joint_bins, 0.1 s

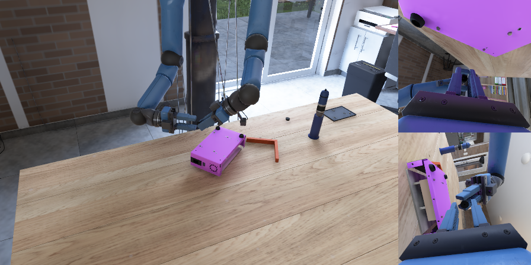R joints 46 -3 74 86 -102 -20, 416 -254 905, 56 83 0, 0 0 100, 32. L joints -34 33 51 49 -86 -95, 438 -223 903, -41 -62 -67, 83 -56 1, 19. Torso joints 745. Base. Camera 1356 -606 1547, -77 31 -56, 37 93 0

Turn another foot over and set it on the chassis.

131 129 127 127 125 128 86 128 125 133 125 132 123 1 128 128 128 128
